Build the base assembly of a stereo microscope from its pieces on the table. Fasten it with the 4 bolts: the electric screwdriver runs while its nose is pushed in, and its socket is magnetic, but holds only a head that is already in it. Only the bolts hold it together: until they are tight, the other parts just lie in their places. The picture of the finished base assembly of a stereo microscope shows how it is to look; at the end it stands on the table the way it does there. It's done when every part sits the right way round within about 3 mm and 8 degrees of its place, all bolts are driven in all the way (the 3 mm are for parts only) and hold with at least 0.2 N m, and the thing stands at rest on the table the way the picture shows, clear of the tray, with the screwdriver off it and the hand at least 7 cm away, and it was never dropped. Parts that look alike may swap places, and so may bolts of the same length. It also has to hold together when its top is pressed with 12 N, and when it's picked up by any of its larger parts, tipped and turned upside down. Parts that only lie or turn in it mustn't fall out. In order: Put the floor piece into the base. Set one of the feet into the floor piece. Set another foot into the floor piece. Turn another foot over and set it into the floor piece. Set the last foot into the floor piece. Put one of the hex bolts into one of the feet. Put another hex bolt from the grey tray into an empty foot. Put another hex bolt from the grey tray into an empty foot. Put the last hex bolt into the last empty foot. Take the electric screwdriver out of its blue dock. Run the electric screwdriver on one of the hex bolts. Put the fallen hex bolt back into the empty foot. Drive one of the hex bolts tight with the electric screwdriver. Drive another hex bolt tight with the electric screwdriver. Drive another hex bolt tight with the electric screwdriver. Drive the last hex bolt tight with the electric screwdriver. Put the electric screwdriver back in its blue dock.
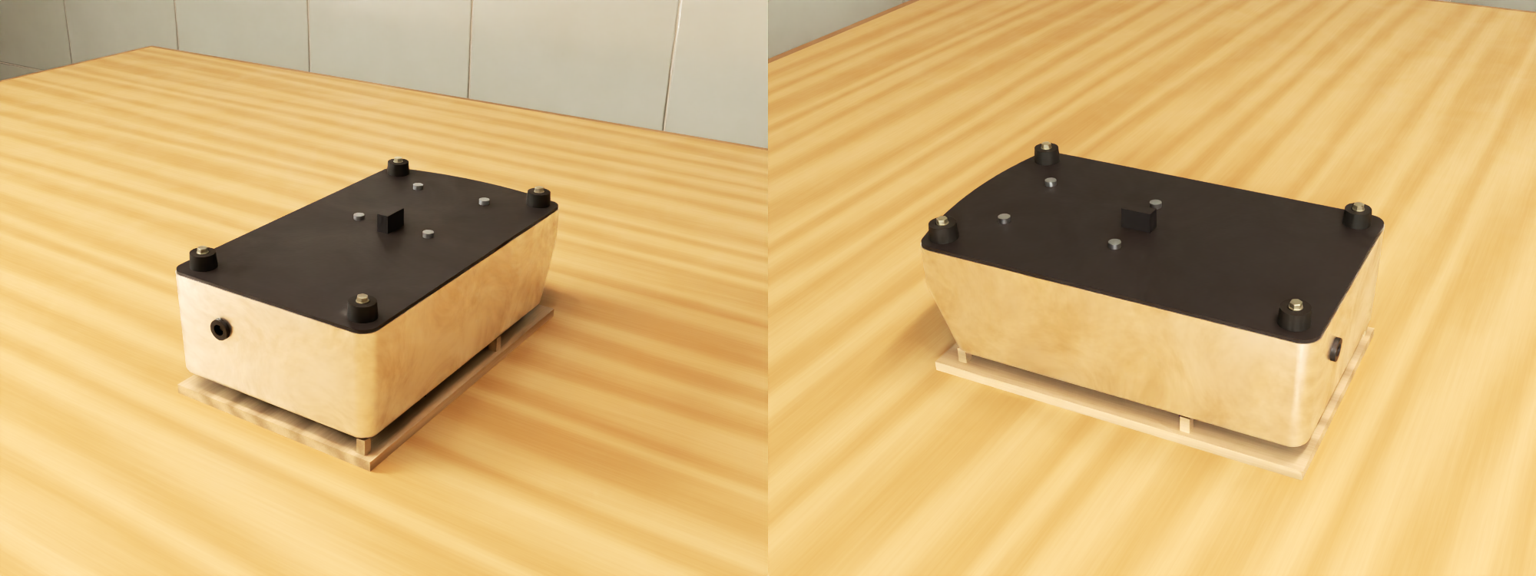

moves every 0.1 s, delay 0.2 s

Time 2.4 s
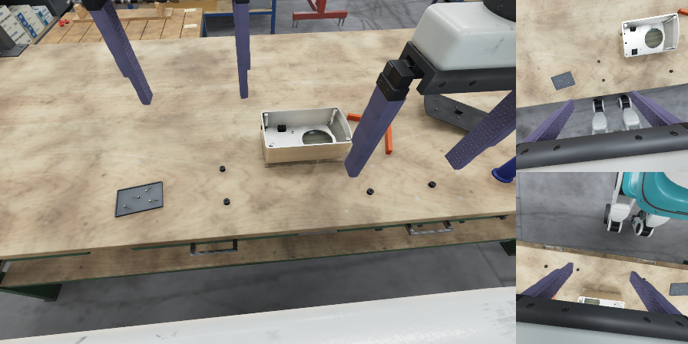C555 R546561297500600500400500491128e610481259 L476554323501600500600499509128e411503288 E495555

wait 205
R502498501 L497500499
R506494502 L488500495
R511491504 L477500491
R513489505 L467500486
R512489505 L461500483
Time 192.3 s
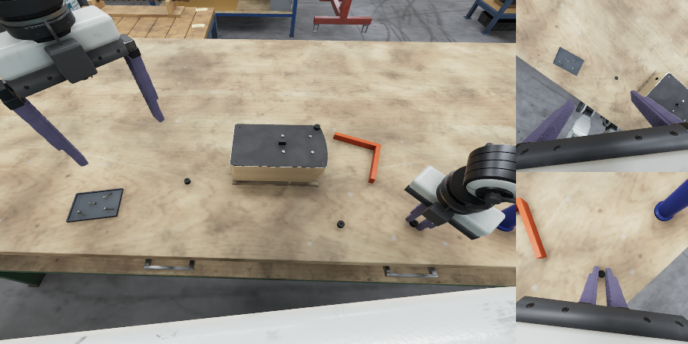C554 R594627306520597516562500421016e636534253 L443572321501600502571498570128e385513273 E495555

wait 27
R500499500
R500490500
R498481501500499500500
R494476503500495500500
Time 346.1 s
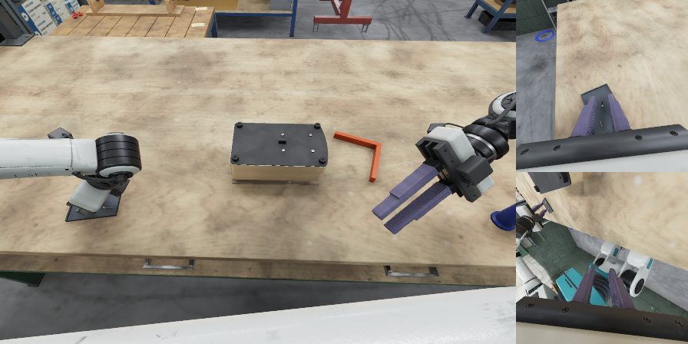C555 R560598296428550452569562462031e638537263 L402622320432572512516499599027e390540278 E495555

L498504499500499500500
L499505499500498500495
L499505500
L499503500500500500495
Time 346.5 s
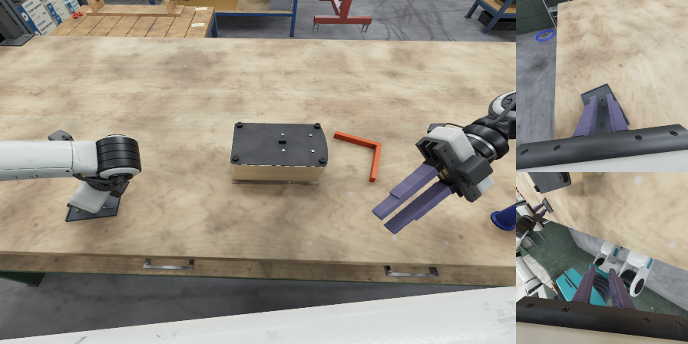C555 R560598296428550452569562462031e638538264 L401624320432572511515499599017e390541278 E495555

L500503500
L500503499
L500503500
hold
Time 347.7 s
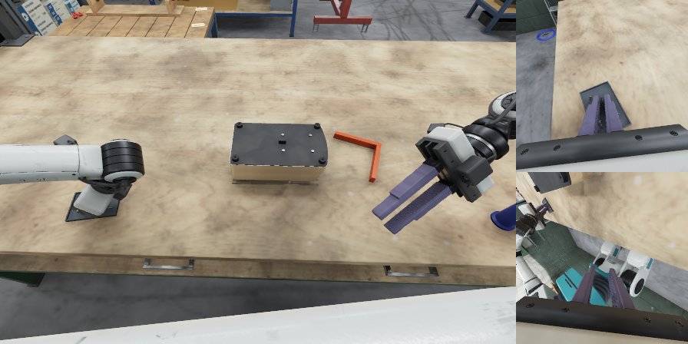C555 R560598296428550452569562462031e638538264 L401627320431572511515499599012e390542279 E495555

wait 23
L500500500500500500488
hold
hold
hold
hold
hold
hold
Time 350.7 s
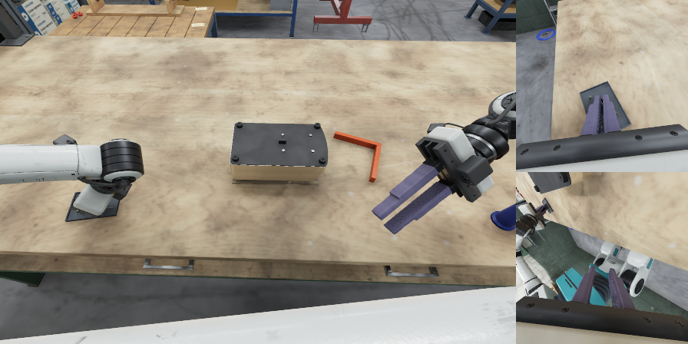C555 R560598296428550452569562462031e638537263 L401627320431572511515499599006e390542279 E495555

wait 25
L500498500
L500489500
L502481500500500498500
L508477502500499495500
L516477504501498492500
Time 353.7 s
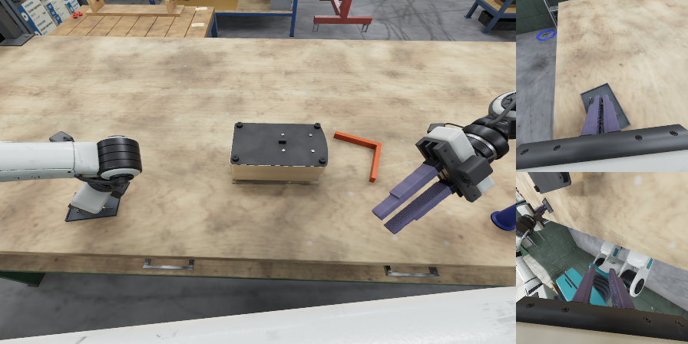C555 R560598296428550452569562462031e638537263 L401623319432572511515499599006e390541278 E495555

L528480506503498486500
L539484507504497481500
L546487509503496477500
L550489511503496474500
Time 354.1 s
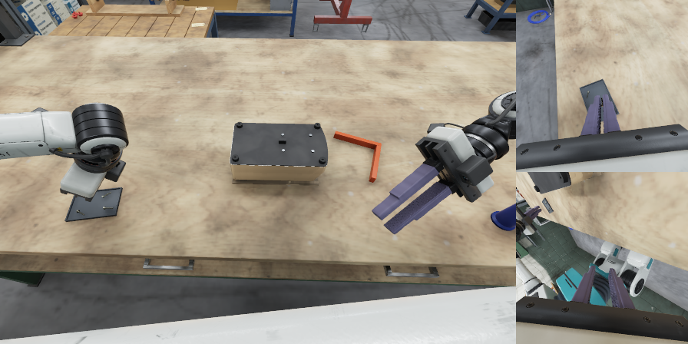C555 R560598296428550452569562462031e638537263 L410614322445582512512493599006e387536276 E495555

L552488511503495473500
L553488510502495473500
L553488510502495473500
L553487511502495473500e498502497
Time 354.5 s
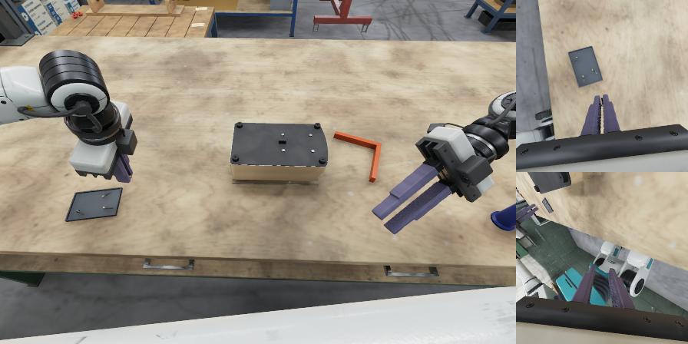C555 R560598296428550452569562462031e638537264 L433608326479597514501486599006e386534274 E495555

Re500500500 L553486512501495473500
L553486511500495473500e500508499
Re501504498 L552486510499495473500
L550484511500496473500e501510500
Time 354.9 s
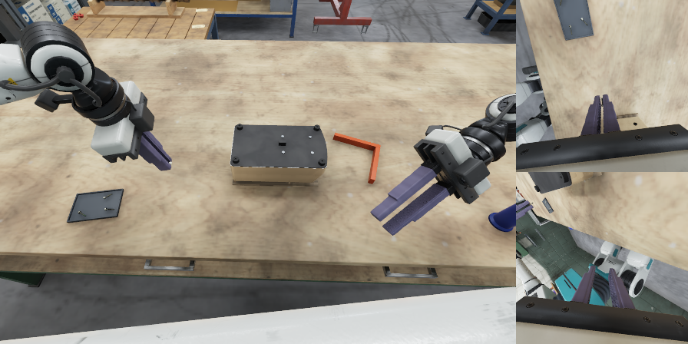C554 R557598293427550453568562461031e634536260 L454602330517597515489487599006e382536274 E495555

L546489509499496476500
L539492509499497479500
L529504506499498484500
L519510504499498489500
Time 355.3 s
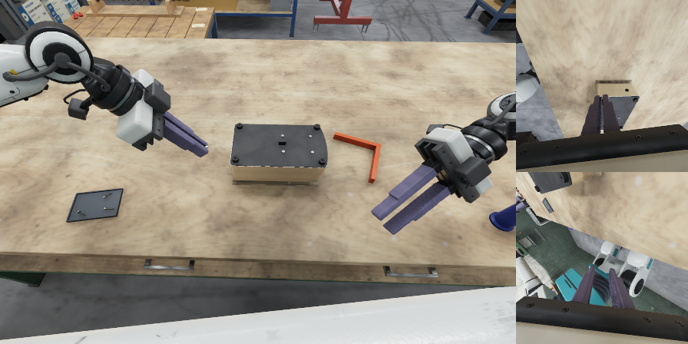C554 R557597293427550453568562461031e634536259 L474594334551585515479495598006e383540274 E495555

L509510502
L503508500
L500506500
L500504500
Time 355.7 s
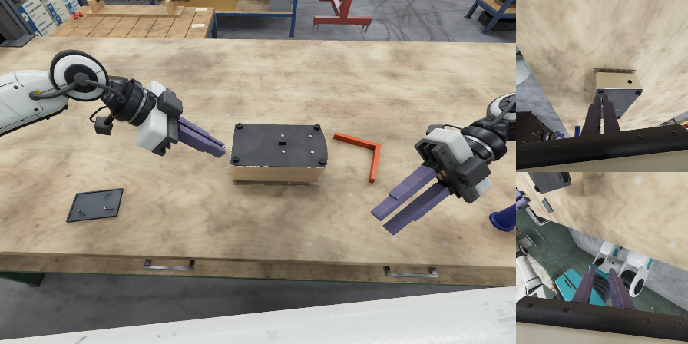C554 R557597293427550453568562461031e634536260 L481598335561577515477499597006e385546275 E495555

hold
hold
hold
hold
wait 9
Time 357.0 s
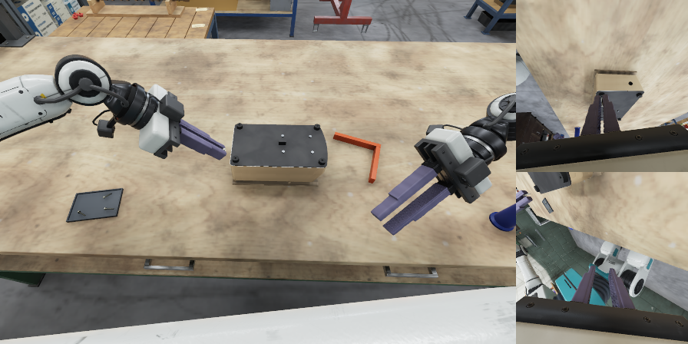C554 R557597293427550453568562461031e634536260 L481599335561578515477499597006e385547275 E495555

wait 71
L503501501
L510503502
L513505503
L511505503
L507505501501500499500
L503505500
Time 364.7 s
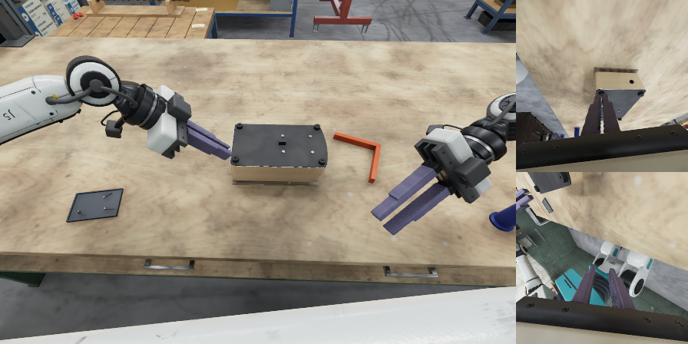C554 R557597293427550453568562461031e634536260 L485600336561578515477499597006e387548277 E495555

L501503500
hold
L500501500
hold
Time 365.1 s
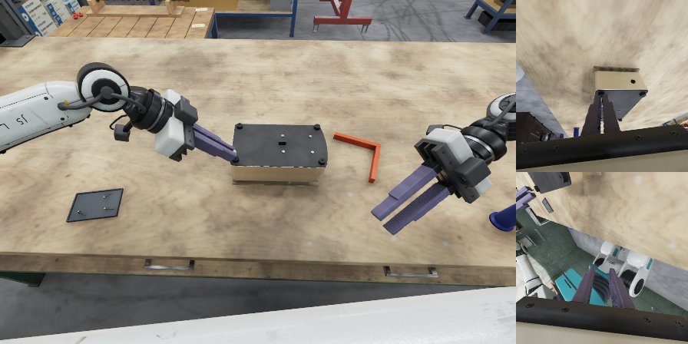C554 R557597293427550453568562461031e634536260 L487602337562577516477498597006e388549277 E495555

hold
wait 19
L500501500
hold
L500501500
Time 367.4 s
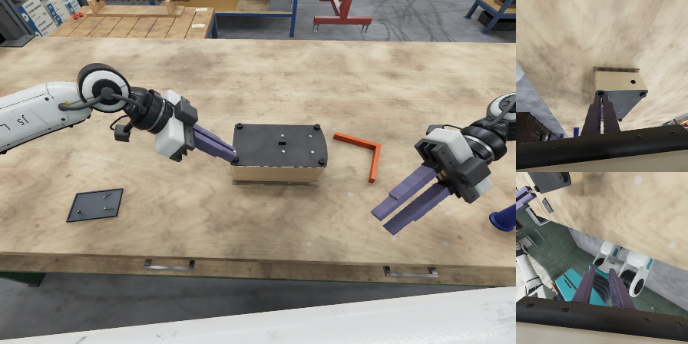C554 R557597293427550453568562461031e634536260 L487602336562577516477498597006e388549277 E495555

L500501500
L500502500
hold
L500501500
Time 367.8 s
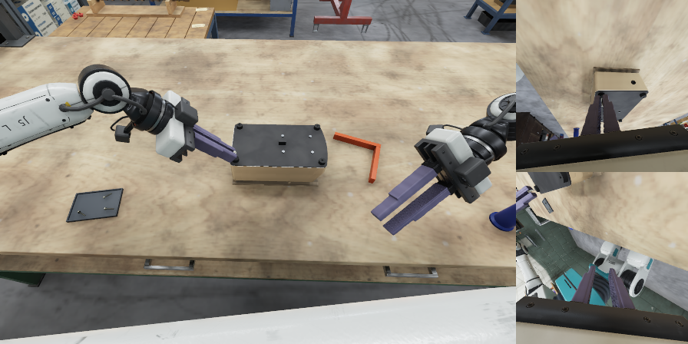C554 R557597293427550453568562461031e634536260 L487603336562577516477498597006e388549277 E495555

L500501500
hold
L500502501
hold
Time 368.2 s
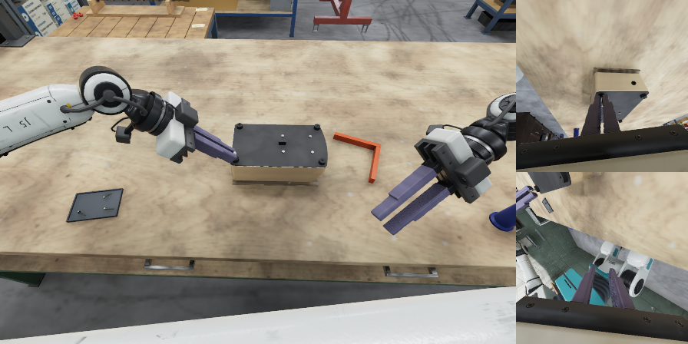C554 R557597293427550453568562461031e634536260 L487604336562577516477498597006e388550277 E495555

L500502500
L501502499
L501502499
hold
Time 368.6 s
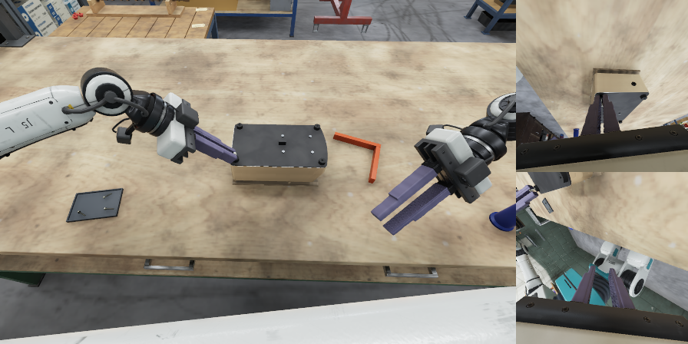C554 R557597293427550453568562461031e634536260 L487604337562577516477498597006e388550277 E495555

L500501500
L500501500
hold
hold
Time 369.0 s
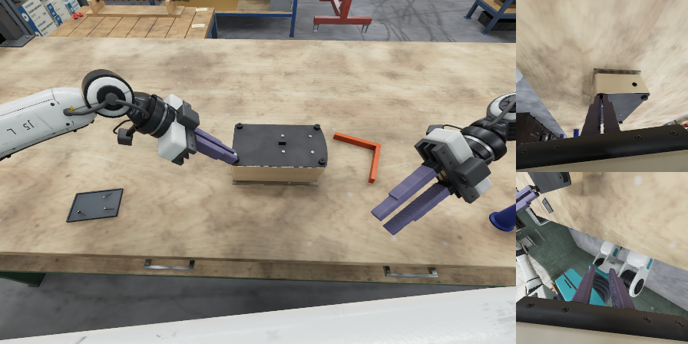C554 R557597293427550453568562461031e634536260 L487605336562577516477498597006e388550277 E495555

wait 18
L500500499499500501500
hold
hold
hold
hold
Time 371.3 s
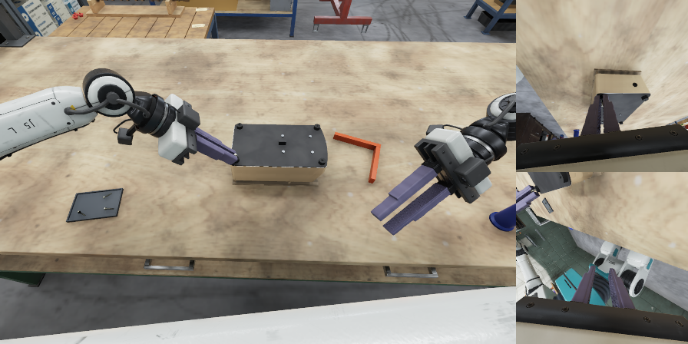C554 R557597293427550453568562461031e634536260 L487605336561578515477499597006e388550278 E495555

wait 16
L501500500
hold
L501501500
L500501500501500499500
hold
L500500500500500500500
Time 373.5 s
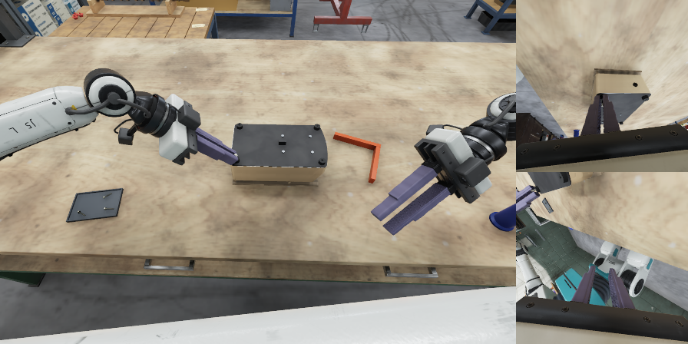C554 R557597293427550453568562461031e634536260 L487605336561578515477499597006e389550278 E495555

hold
hold
hold
hold
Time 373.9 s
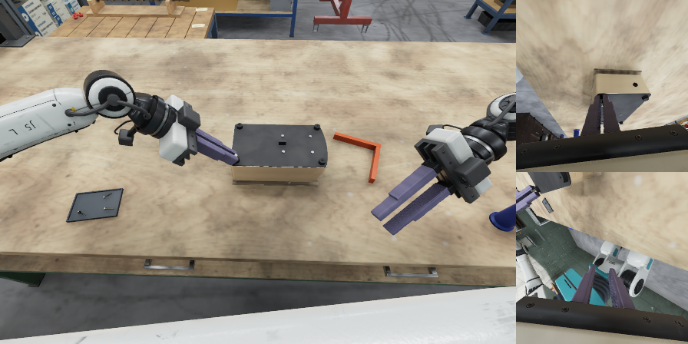C554 R557597293427550453568562461031e634536260 L487605336562577516477499597006e388550277 E495555

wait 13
L500500500500500500516
hold
hold
hold
hold
hold
hold
hold
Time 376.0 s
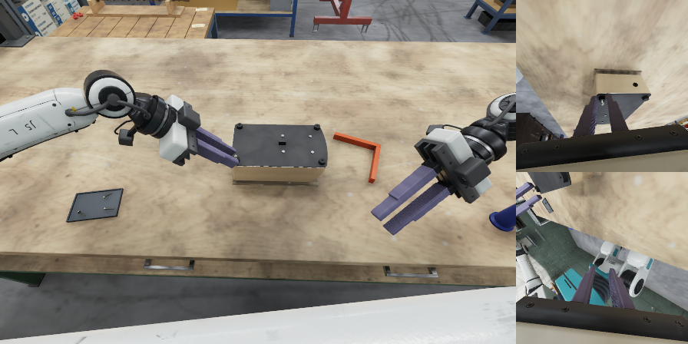C554 R557597293427550453568562461031e634536260 L487605336562577516477499597022e388550277 E495555

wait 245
L498495500
L494487499499499500500
L486483496495496499500
L476486493489491498500
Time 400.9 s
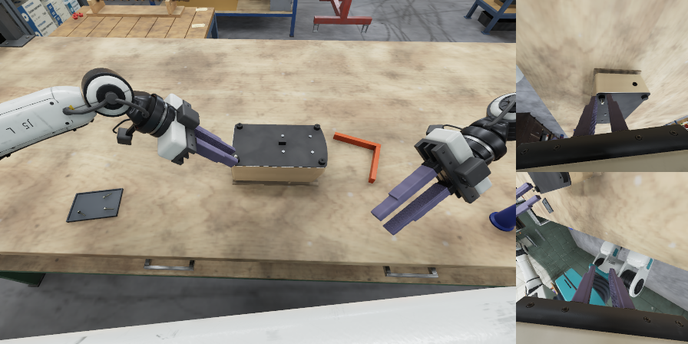C554 R557597293427550453568562461031e634536260 L487604336562577516477499597022e388550277 E495555

L467493491483485498504
L462500490478480498500
L460506490476477498500
L459508490475476498500
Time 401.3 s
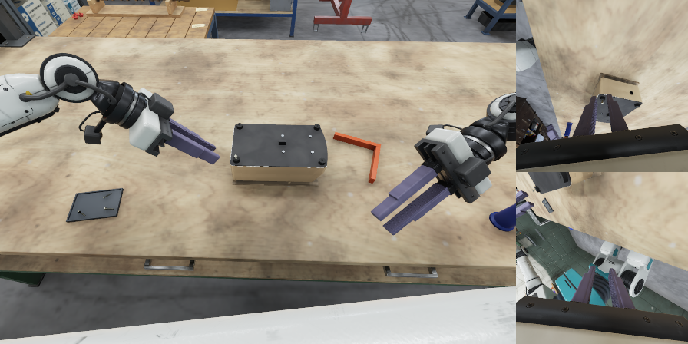C554 R557597293427550453568562461031e634536260 L475599333561578511460518590024e383547272 E495555

L458508490474477499500
L459508489474477500500e490493487
L460509489475477501500
L459508490475476502500
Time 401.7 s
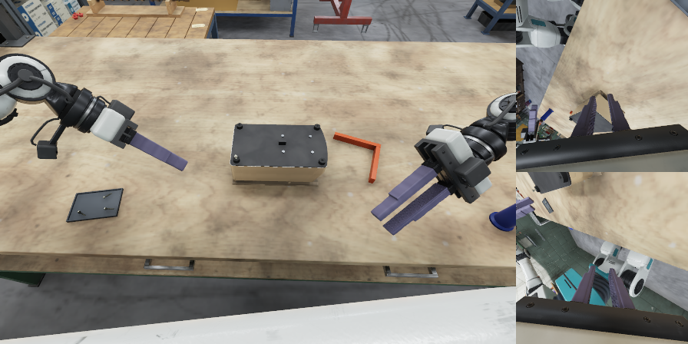C554 R557597293427550453568562461031e634536260 L457602329561580502434549557026e377545265 E495555

L459508489475476503500
L460508489475477503500
L460508489476477503500
L459508489476477504500
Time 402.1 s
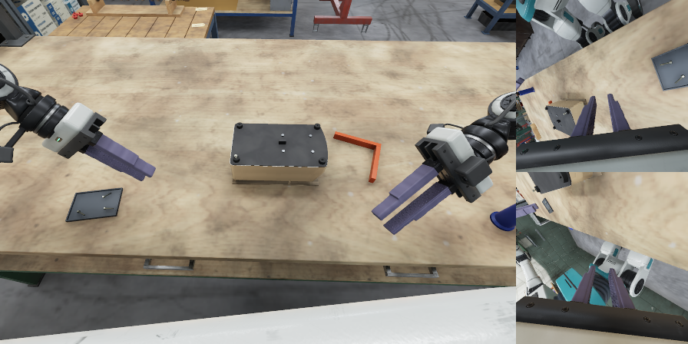C554 R557597293427550453568562461031e634536259 L439605324559580493420560508026e373543259 E495555

L459508489475477505500
L459507489475476506500
L460507489475476507500
L460508489476477508500
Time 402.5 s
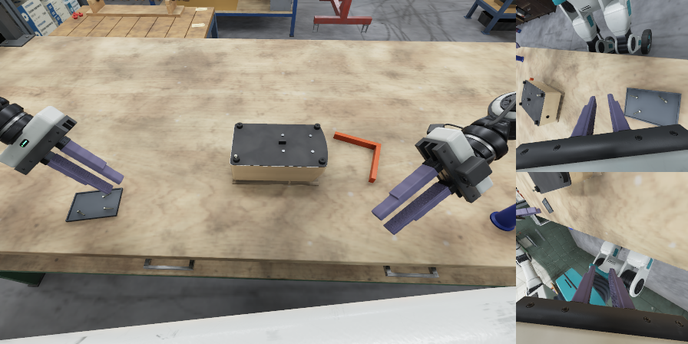C554 R557597293427550453568562461031e634536259 L420609320559579484423548458026e372542257 E495555

L461509489477479508500
L464510490478480508500
L471513492482483507500
L479518494488488505500
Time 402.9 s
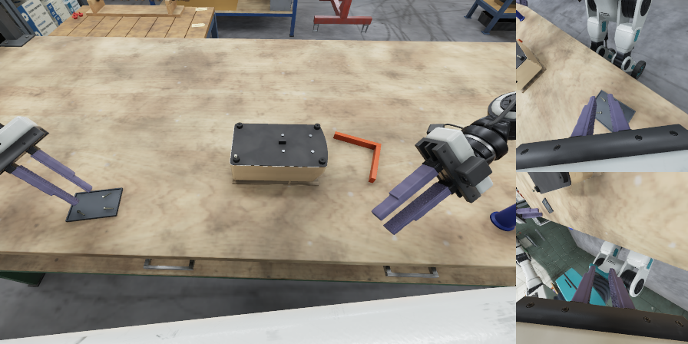C554 R557597293427550453568562461031e634536259 L403612315557578475441518421026e372542258 E495555

L487518497493494503500
L495513499497498502500
L499508500
L500505500
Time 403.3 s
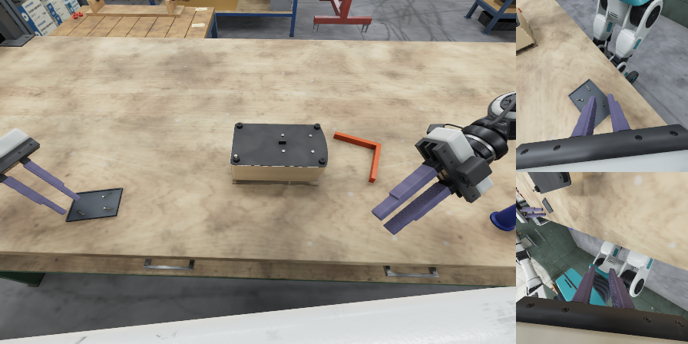C554 R557597293427550453568562461031e634536259 L395619313557577471454501411026e375545262 E495555

hold
L500501501
hold
L500500500
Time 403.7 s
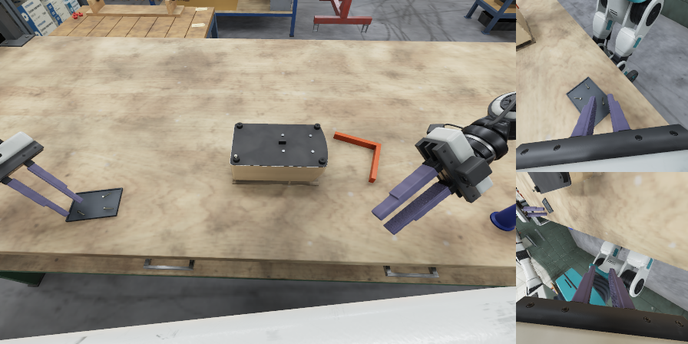C554 R557597293427550453568562461031e634536259 L395621313556578471454501411026e375546263 E495555

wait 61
L500500500500500500486
L501501499
L502503498
L502504498
L502503498
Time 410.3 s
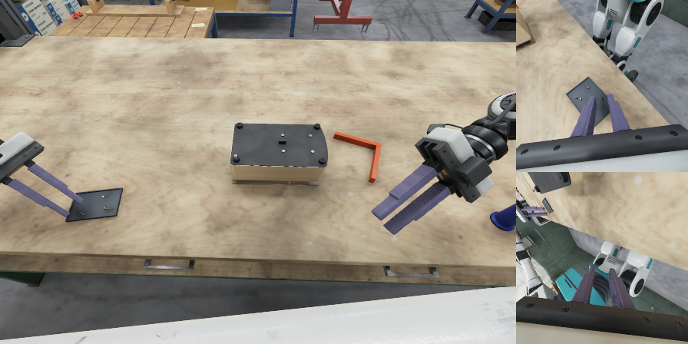C554 R557597293427550453568562461031e634536259 L395621313556578471454501411023e375546262 E495555

L502503499
L501504500
L500504500
L499503500
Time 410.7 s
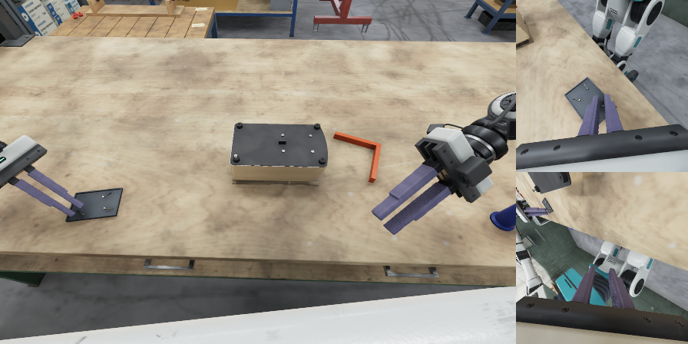C554 R557597293427550453568562461031e634536259 L396623313556578471454501411012e375546262 E495555

L500503500
hold
L500502500
L500502500
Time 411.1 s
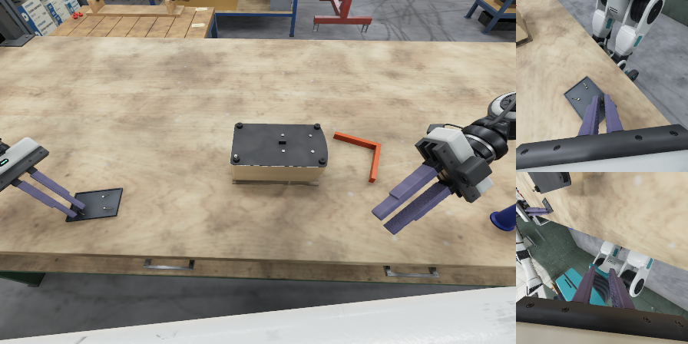C554 R557597293427550453568562461031e634536259 L396624313556578471454501411012e375547262 E495555

L500502500
L500502500
L500502500
L500500500
